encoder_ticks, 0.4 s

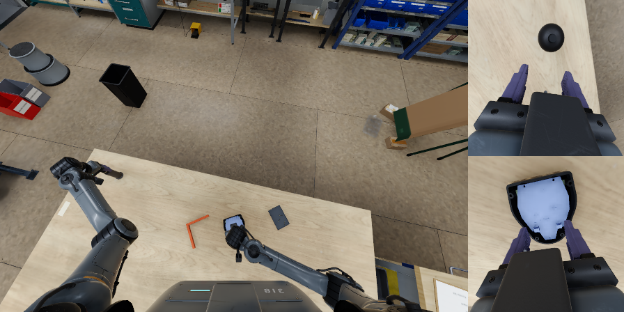R joints -10 19 -66 102 10 -81 40, 143 -9 83, 0 0 -100, 30 -95 0, 61. L joints 17 18 46 66 0 -79 -1, 422 681 185, 14 16 -98, 74 -67 0, 60. Torso joints 623. Base. Head 0 69. Camera 216 0 970, 36 0 -93, 0 -100 0
1939,2265,1293,3211,2164,1129,2507,61,2244,2258,2573,2802,2049,1150,2033,60,623,0,0,2048,2048,2830

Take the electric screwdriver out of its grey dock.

1938,2264,1293,3211,2164,1128,2507,61,2254,2272,2569,2781,2053,1150,2036,60,623,0,0,2048,2049,2830
